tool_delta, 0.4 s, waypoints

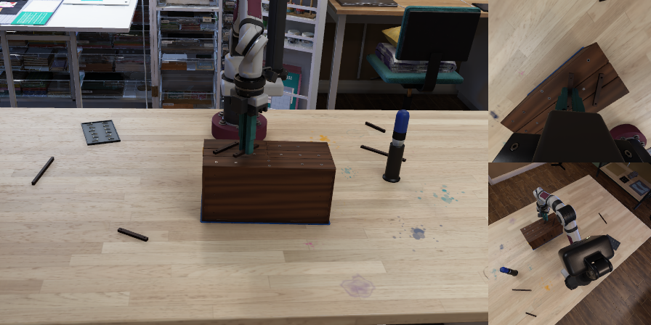R 33 627 1227, 0 100 0, -73 0 68, 8. Camera 808, 2 48 88, 100 -4 0

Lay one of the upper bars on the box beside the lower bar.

R501499511500500500492
